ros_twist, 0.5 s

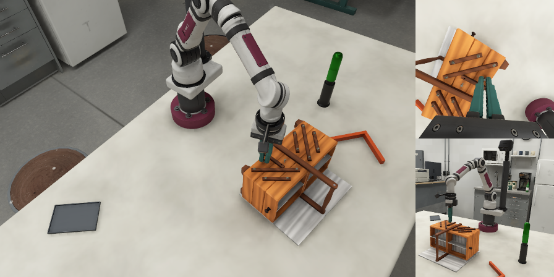R 397 -124 172, 0 0 -100, -95 -31 0, 5. Camera 645 -603 921, -44 45 -78, 77 64 -6

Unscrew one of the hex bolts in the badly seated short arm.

twist: {linear: {x: 0.000, y: 0.000, z: 0.000}, angular: {x: -0.02, y: 0.01, z: 0.48}}
gripper: {position: 0.005}
